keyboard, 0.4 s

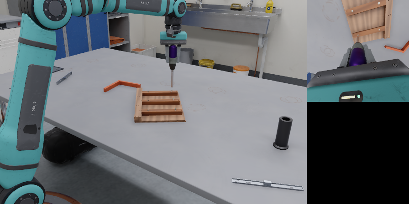R 83 351 1251, 0 100 0, -100 0 -1, 35. Base. Camera 526, 0 41 91, 100 1 0

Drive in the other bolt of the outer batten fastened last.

> a1 f1 s1 x10
